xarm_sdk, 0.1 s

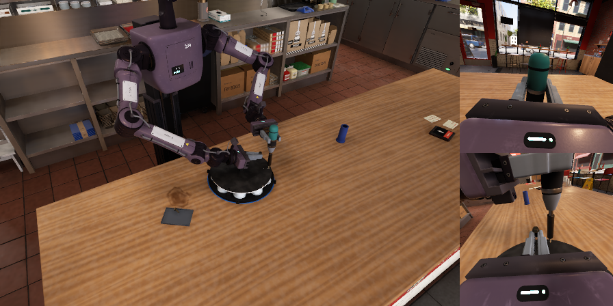R 600 27 108, 40 89 -23, 91 -41 -1, 5. L 655 45 220, 90 -44 4, -44 -90 2, 36. Base. Camera 1197 -748 928, -55 54 -64, 70 71 0
right.set_servo_cartesian([600.2, 27.0, 108.2, -178.6, -76.6, 64.2])
right.set_gripper_position(38)
left.set_servo_cartesian([654.9, 44.7, 220.1, 24.1, -87.5, 129.9])
left.set_gripper_position(277)
base.move(0.0, 0.0, 0.0)

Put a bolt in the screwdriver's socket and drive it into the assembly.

right.set_servo_cartesian([599.9, 27.0, 108.5, -178.6, -76.6, 64.2])
right.set_gripper_position(0)
left.set_servo_cartesian([655.0, 43.8, 218.5, 23.9, -87.4, 130.0])
left.set_gripper_position(8)
